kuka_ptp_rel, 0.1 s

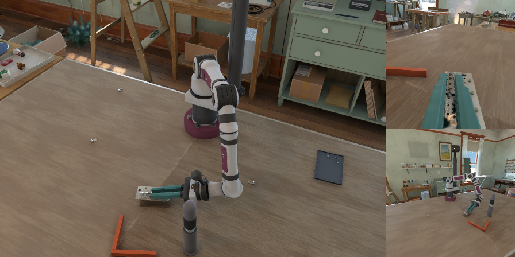R joints -36 70 87 -105 102 -54, 436 32 828, 38 -91 -19, -92 -38 0, 11. Camera 989 457 1718, -66 -34 -67, -45 89 -1

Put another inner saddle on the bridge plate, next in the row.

PTP_REL {A1 1.08, A2 -2.53, A3 1.28, A4 1.36, A5 -0.71, A6 1.06}
